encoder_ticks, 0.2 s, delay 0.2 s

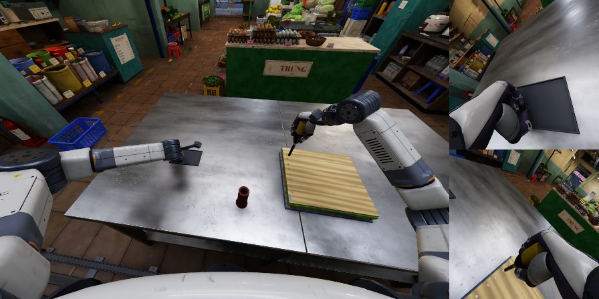R joints 41 52 -25 108 59 -81 18, 570 -293 190, 0 7 -100, 97 26 2, 27, tips 15 24 124, 23 65 125, 5 67 125, -10 43 56, -22 42 51. L joints 72 43 -100 97 32 -68 94, 602 221 -1, 3 2 -100, -94 -35 -3, 3, tips 17 -33 106, 18 -60 108, 7 -43 74, -10 -41 66, -22 -39 59. Torso joints 648. Base. Head 0 48. Camera 129 0 598, 67 0 -74, 0 -100 0
2513,2644,1767,3275,2724,1129,2253,27,15,24,124,23,65,125,5,67,125,-10,43,56,-22,42,51,2866,2532,914,3150,2407,1274,3118,3,17,-33,106,18,-60,108,7,-43,74,-10,-41,66,-22,-39,59,648,0,0,2048,2048,2593

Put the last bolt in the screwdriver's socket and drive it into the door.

2516,2643,1766,3274,2724,1127,2253,12,16,53,114,21,53,121,5,53,119,-10,44,56,-21,41,52,2864,2529,915,3140,2405,1280,3115,2,17,-34,106,18,-60,108,6,-43,73,-10,-41,66,-21,-39,59,648,0,0,2048,2048,2594
